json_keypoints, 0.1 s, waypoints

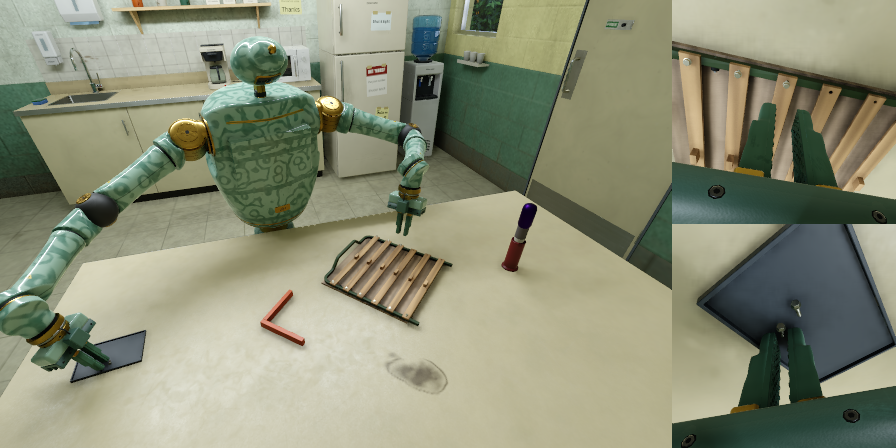R 469 -599 19, 10 32 -94, -84 53 9, 9. L 496 283 82, 9 -17 -98, 90 44 0, 15. Base. Camera 1150 -319 692, -73 40 -55, 50 87 -3
{"right": {"points": [456.6, -637.3, 131.4, 480.6, -606.0, 17.2, 456.5, -591.0, 19.8]}, "left": {"points": [485.8, 303.1, 200.0, 512.0, 290.4, 82.2, 480.5, 275.1, 82.1]}, "base": [0.0, 0.0, 0.000]}

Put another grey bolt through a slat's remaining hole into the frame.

{"right": {"points": [456.5, -637.3, 132.5, 480.2, -606.6, 18.0, 455.3, -591.5, 20.7]}, "left": {"points": [485.5, 302.7, 199.6, 511.9, 290.1, 81.9, 480.4, 275.0, 81.6]}, "base": [-0.2, 0.1, 0.001]}
